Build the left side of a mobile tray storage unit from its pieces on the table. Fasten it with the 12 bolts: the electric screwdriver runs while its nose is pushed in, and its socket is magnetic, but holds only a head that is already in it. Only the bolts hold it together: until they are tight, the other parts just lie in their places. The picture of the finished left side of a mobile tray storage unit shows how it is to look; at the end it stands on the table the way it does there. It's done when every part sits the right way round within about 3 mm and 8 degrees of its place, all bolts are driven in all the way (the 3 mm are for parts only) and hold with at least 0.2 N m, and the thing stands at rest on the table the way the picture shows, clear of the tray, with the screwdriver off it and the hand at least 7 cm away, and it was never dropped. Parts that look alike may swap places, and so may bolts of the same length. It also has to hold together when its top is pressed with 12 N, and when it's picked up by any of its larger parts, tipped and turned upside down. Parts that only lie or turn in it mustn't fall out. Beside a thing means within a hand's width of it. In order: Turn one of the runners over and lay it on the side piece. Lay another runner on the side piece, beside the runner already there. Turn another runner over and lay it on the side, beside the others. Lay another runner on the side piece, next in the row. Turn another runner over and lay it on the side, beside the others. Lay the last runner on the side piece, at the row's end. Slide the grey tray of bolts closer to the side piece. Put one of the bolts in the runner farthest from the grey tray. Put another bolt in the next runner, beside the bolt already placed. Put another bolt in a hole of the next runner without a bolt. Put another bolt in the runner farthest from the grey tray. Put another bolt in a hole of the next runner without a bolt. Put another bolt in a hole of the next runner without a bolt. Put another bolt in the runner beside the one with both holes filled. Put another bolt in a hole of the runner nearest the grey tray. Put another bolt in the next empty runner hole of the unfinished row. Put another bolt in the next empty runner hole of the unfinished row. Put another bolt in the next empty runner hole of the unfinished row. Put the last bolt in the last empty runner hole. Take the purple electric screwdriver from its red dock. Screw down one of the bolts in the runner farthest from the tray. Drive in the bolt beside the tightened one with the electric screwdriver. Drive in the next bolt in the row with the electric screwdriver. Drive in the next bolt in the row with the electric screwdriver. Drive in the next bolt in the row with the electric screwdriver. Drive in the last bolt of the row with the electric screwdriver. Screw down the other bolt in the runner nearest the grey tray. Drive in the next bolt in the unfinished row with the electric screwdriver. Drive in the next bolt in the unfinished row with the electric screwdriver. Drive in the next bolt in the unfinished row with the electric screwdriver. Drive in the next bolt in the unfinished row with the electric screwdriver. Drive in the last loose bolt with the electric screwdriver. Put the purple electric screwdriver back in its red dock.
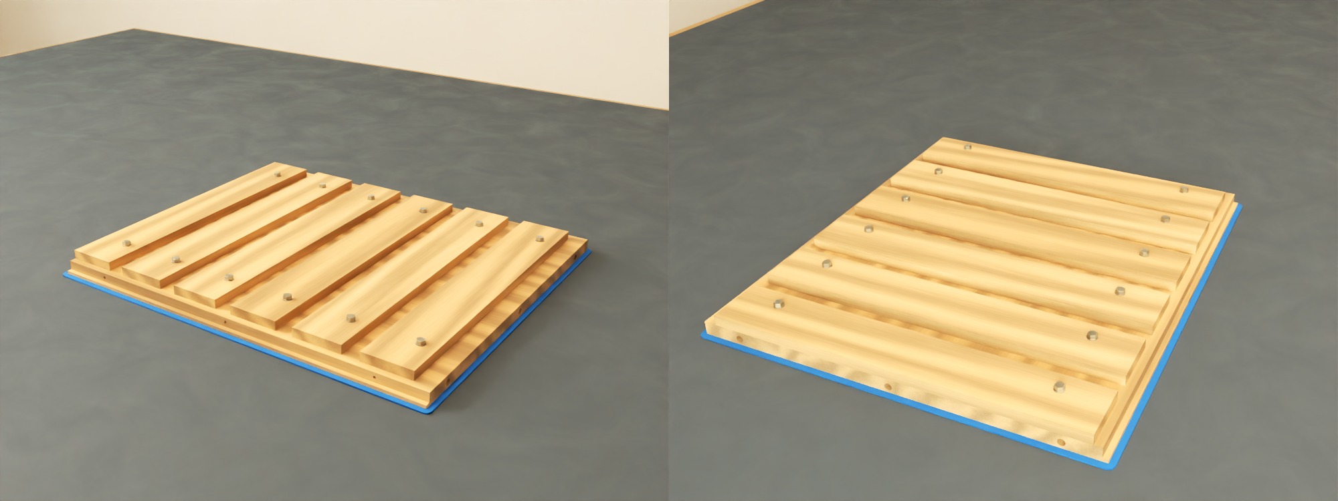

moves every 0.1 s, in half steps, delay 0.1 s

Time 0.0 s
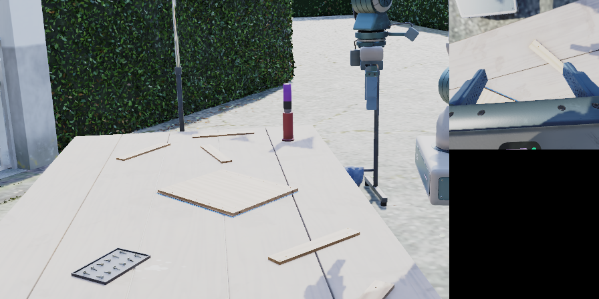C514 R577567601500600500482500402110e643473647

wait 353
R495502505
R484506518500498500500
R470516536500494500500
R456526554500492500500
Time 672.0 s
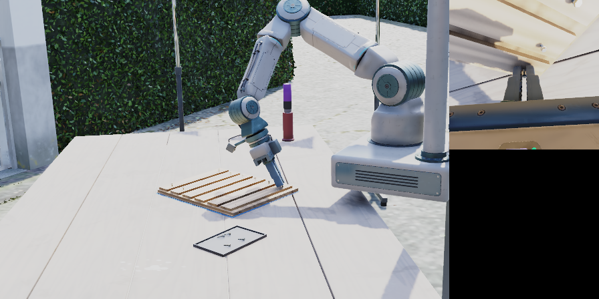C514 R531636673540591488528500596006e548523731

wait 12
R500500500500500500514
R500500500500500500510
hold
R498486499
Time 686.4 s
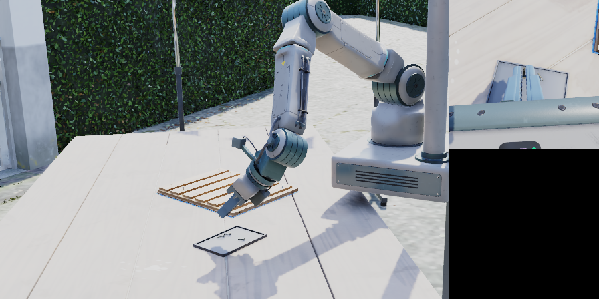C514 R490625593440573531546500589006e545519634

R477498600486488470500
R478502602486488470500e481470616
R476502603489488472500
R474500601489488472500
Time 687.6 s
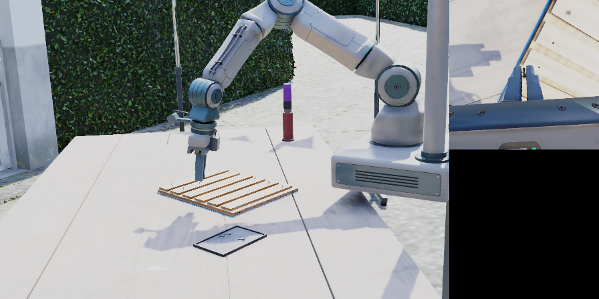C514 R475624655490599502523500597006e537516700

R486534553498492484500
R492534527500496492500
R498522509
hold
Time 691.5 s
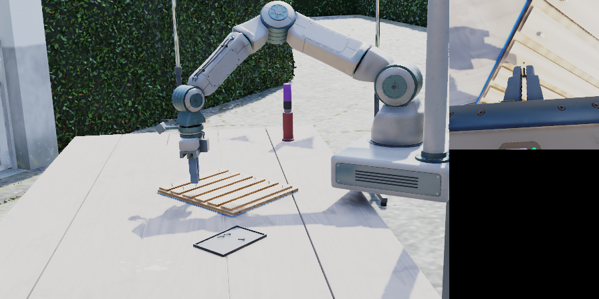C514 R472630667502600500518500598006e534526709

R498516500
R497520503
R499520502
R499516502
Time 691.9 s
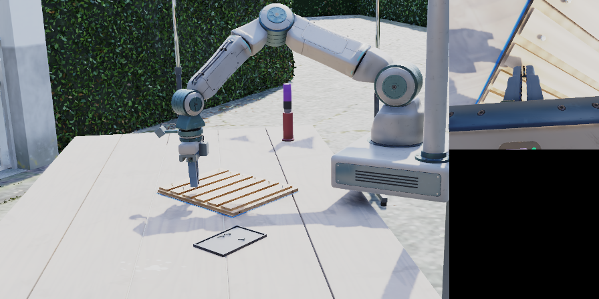C514 R471633668502600500518500598006e533528709

R500510500e498510507
R503506497
R507504496
R507504494
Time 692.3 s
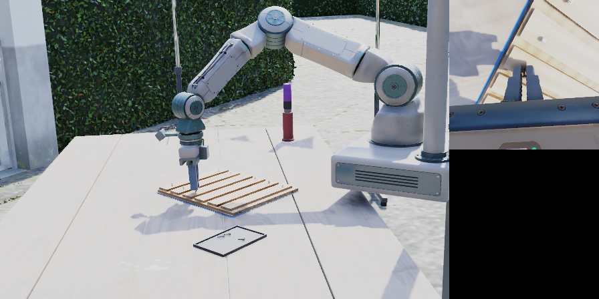C514 R471635668502600500518500598006e532530709

R505502495499500496500
R502500500496500484500
R500502502493500471500
R497504505493500463500
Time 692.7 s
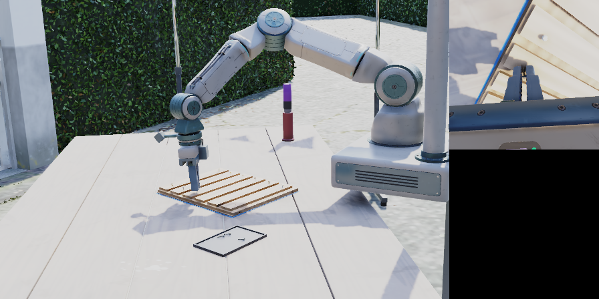C514 R472635667508600498518500598006e531531709

R495506505492500461500
R495508503494500458500
R496508501493500463500
R498504500497498478500
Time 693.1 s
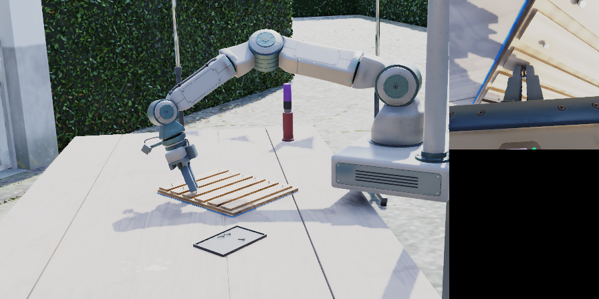C514 R471636668535593493518500598006e525545706

hold
hold
hold
hold
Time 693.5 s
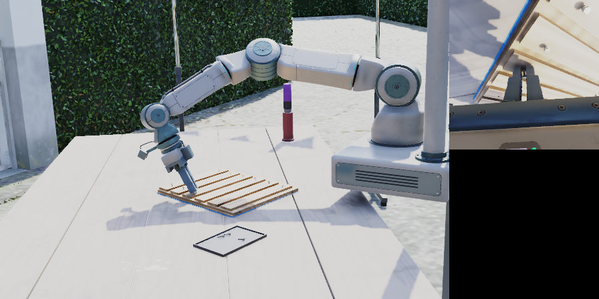C514 R471636668541591493517500598006e523551702

hold
hold
hold
hold
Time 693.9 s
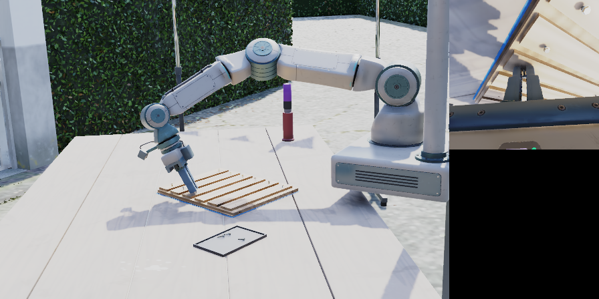C514 R471636668541591493517500598006e523551702

hold
hold
hold
hold
hold
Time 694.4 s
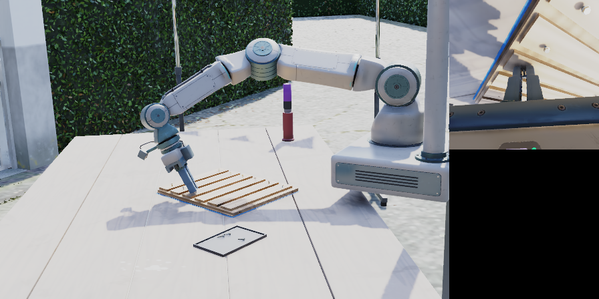C514 R471636668541591493517500598006e523551702

hold
hold
hold
hold
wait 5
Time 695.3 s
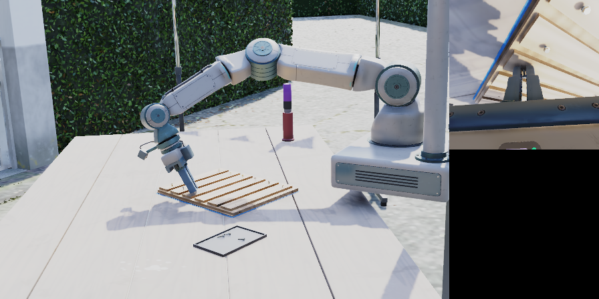C514 R471636668541591493517500598006e523551702

hold
hold
hold
hold
hold
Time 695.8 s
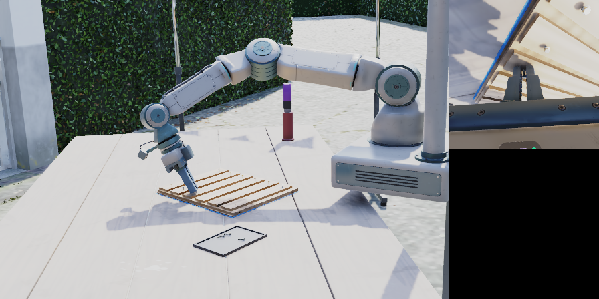C514 R471636668541591493517500598006e523551702

hold
hold
hold
hold
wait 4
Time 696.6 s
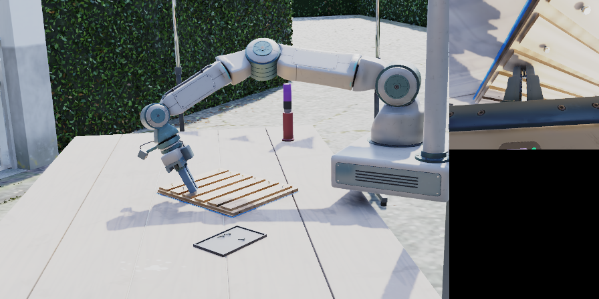C514 R471636668541591493517500598006e523551702

hold
hold
hold
hold
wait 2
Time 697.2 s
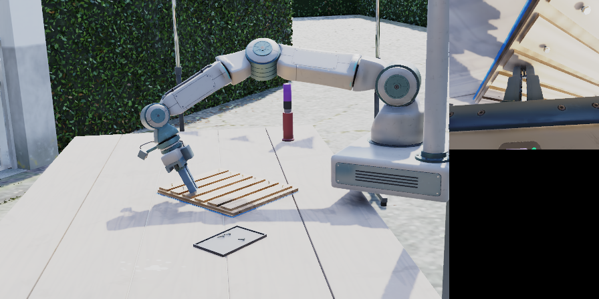C514 R471636668541591493517500598006e523551702

hold
hold
hold
hold
hold
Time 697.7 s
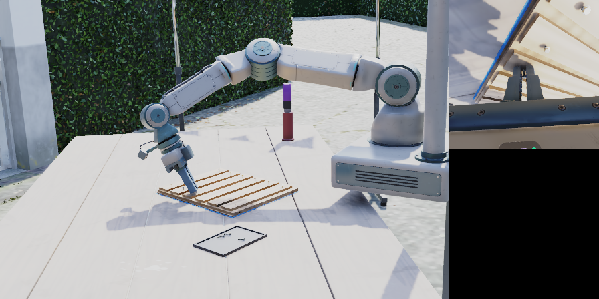C514 R471636668541591493517500598006e523551702

hold
hold
hold
hold
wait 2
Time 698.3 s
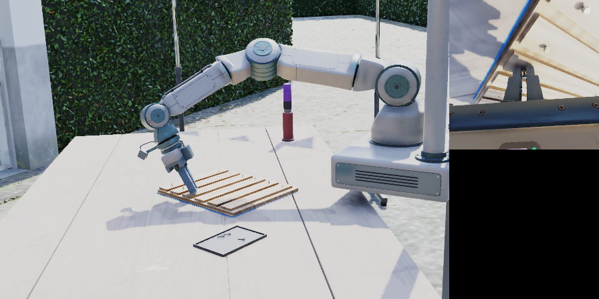C514 R471636668541591493517500598006e523551702

hold
hold
R500500500500500500514
R500500500500500500510
hold
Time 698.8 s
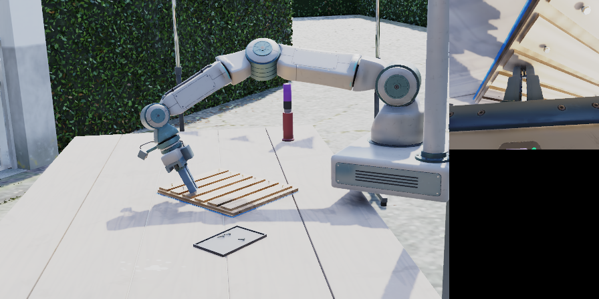C514 R471636668541591492518500598019e523551702

hold
R500496500
R501480498500502502500
R503464489501502504500
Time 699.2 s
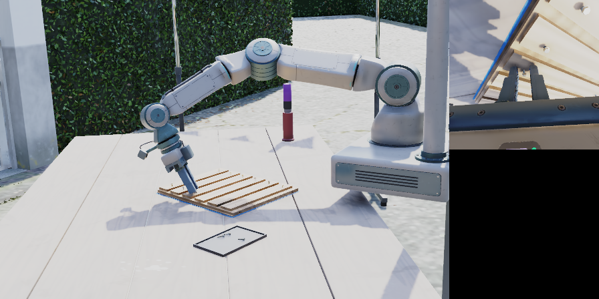C514 R471635668541591492518500598016e523550703

R513456468503504514505
R524460447506506525500
R530470431508510533497
R532482422509512537500
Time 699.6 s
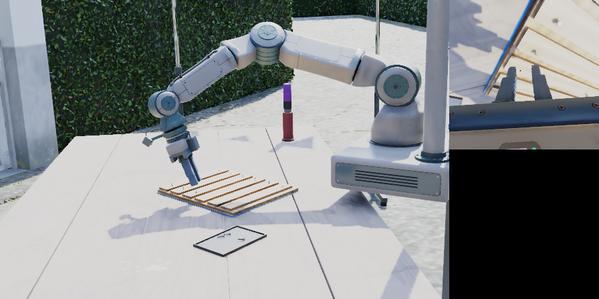C514 R474628660529595494521500598021e526540704

R531494418507512537500
R531496418509510537500
R532494420509510537500
R529494417511510536500e525436420
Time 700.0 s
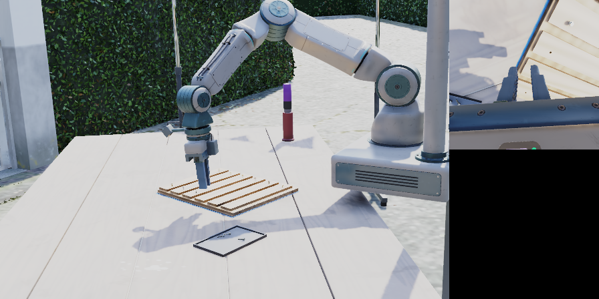C514 R480627644504600499529500596018e532523697

R530496414511510536500
R534498413513510536500
R537498415513512538500
R535498417515512537500
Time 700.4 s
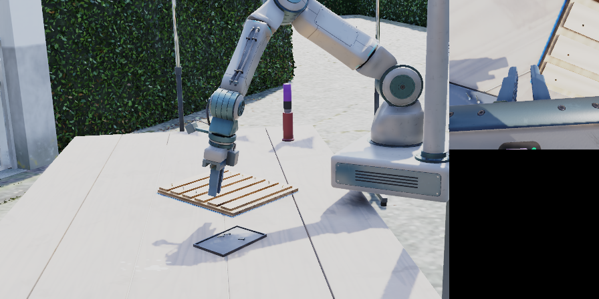C514 R487626627479597508535500594018e537511678

R534496420515512535500
R532496420517512535500e530502388
R531494418517512535500
R533494418517510535500
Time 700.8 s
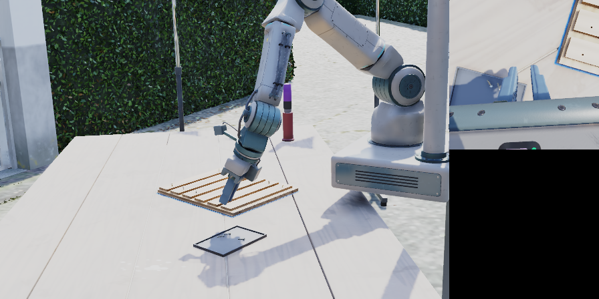C514 R493626611456588521543500590018e544507654

R531498416517510535500
R531504418517510535500
R526524430516510531500
R522544447514508523500
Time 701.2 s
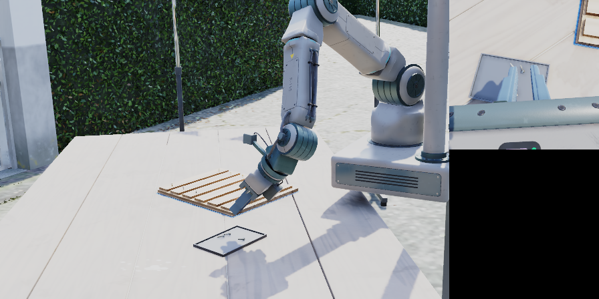C514 R499626594439572534549500587018e550514632

R513550470510506514500
R507542488
R502522500
R500508502
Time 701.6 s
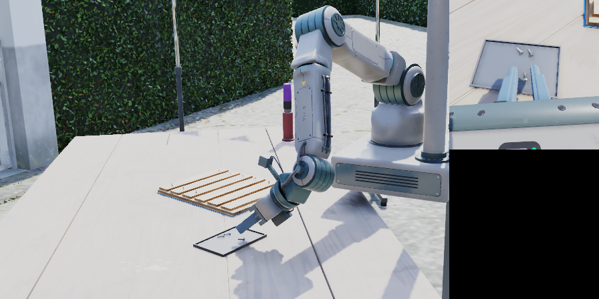C514 R502635589435564540552500585018e552526619

hold
hold
R500500500
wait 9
R500500500500500502500
hold
hold
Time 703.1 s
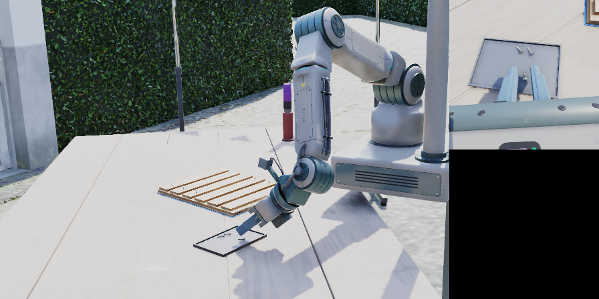C514 R502635589435564540552500586018e552527618

hold
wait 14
R500500502500500500496
R500502500500498500500
R500508500
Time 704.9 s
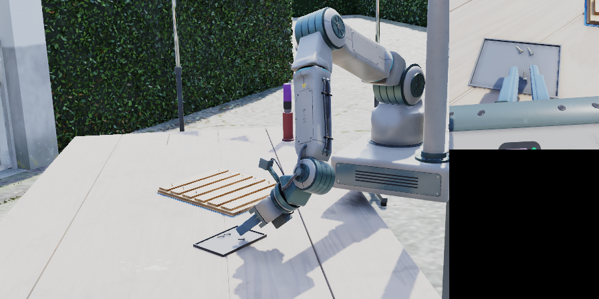C514 R502635589434564540552500586014e552527618

R500512500500496500500
R500512500
R500510500
R500512498
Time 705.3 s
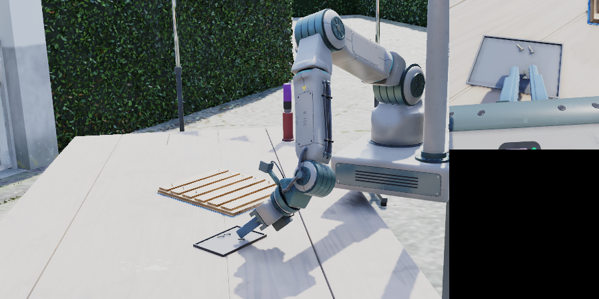C514 R501637589433564538550500587014e552528617

R500512498
R500510500
R499506502
R499506502
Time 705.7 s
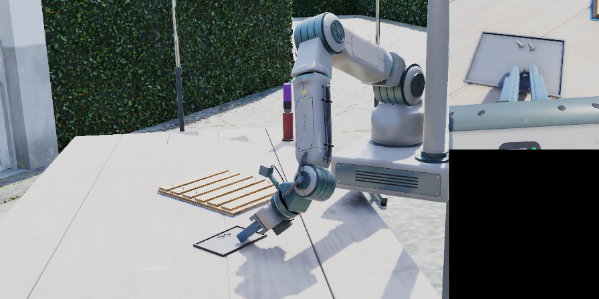C514 R501640588433564538550500587014e551530617

R499506502
R500500500
hold
R500500500
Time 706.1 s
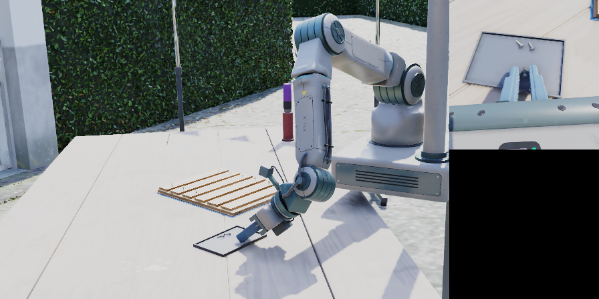C514 R501640588433564538550500587014e551530617

hold
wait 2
R500500500500500500486
hold
R500500500
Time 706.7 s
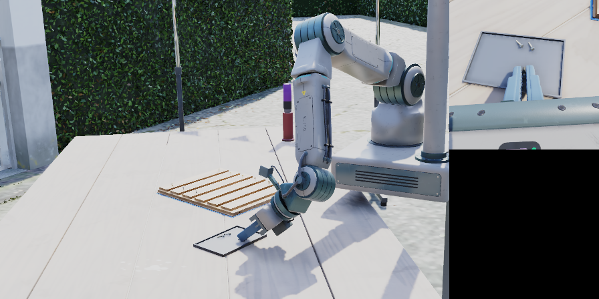C514 R501640588433564538550500587006e551530617

hold
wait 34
R500488500
R500470502
R497448513497498497500
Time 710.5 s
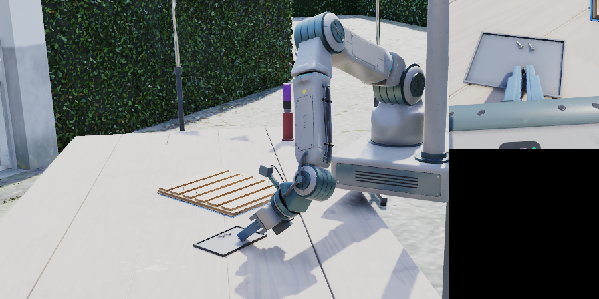C514 R501638588433564538550500587006e551530617

R493434529496496491500
R484438551492494483500
R479456575488490476500
R476476593485488471500
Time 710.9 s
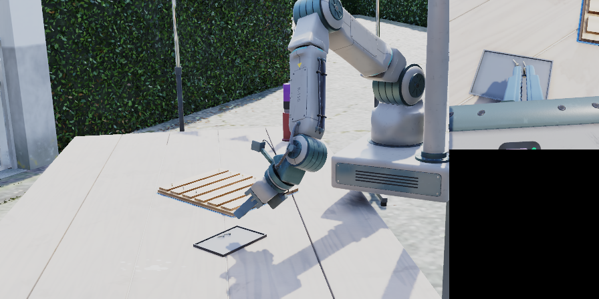C514 R499627595437570533547500588006e552518626

R473488599484488467500
R473496599486486466500
R473502597486486466500
R475502597486486466500
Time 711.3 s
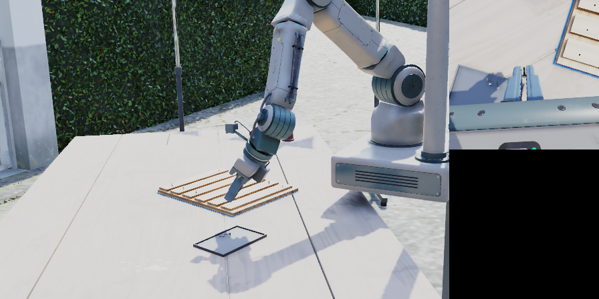C514 R494625615452585520538500592006e549505648

R475502597487486466500
R473500597487486466500
R470498596489486466500
R468494596489486466500
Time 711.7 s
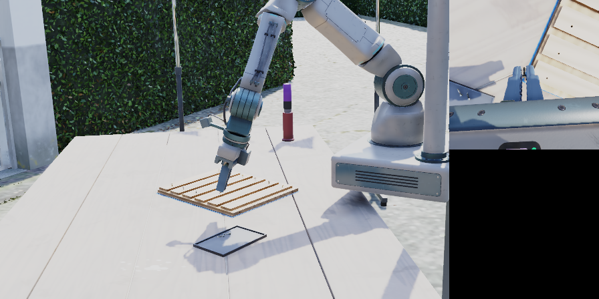C514 R489625634472596508530500596006e545503671

R470492596491486465500e475546632
R475500589492486467500
R480516579493488471500
R488530552495490479500
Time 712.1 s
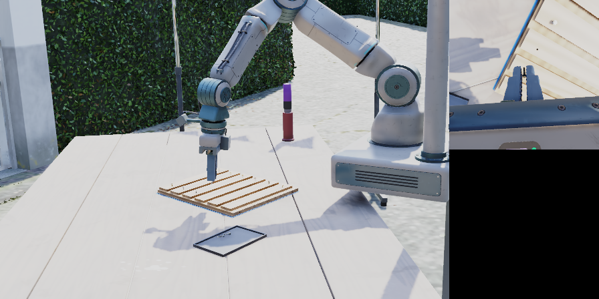C514 R483624653494600501521500598006e540511697

R495536528
R498526509501498496500
hold
hold
